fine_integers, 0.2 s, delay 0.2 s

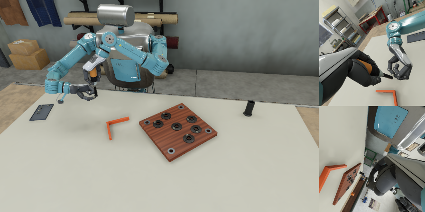R 577 -34 924, 32 87 -37, -94 35 0, 0, tips 17 40 106, 19 53 107, 7 45 64. L 586 -9 1042, 0 -10 -100, -82 56 -6, 20, tips 16 -22 125, 25 -59 126, 7 -56 126. Base. Camera 1351 481 1550, -76 -16 -63, -18 98 -3
57726,-3358,92417,-11634,16769,7885,0,1737,3959,10616,1930,5342,10746,682,4493,6377,58632,-873,104194,14406,-27415,1376,2047,1572,-2195,12484,2489,-5920,12593,671,-5565,12552,0,0,0

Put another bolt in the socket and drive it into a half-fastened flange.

57703,-3345,92451,-11635,16767,7883,21,1836,4157,10509,1927,5062,10502,682,4492,6388,58614,-869,104281,14411,-27420,1379,522,1736,-3507,12149,2272,-4851,12203,622,-5274,12453,1,0,0
